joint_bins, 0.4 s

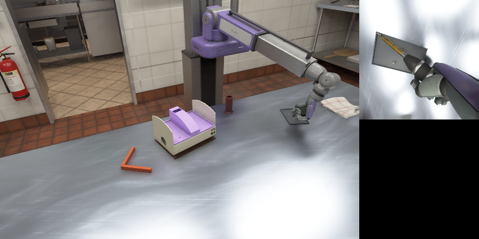R joints -12 77 278 -20 -95 -31, 691 55 59, -58 -68 -45, 40 24 -88, 0, tips 37 66 101, 19 31 76, 5 29 74, -8 26 68, -19 29 65. Torso joints 682. Base. Camera 1470 -762 711, -80 27 -53, 35 93 -6

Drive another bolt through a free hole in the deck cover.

127 126 124 129 135 126 0 128 128 128 128 128 128 128 128 128 128 128 128 128 128 128 128 128 128 128
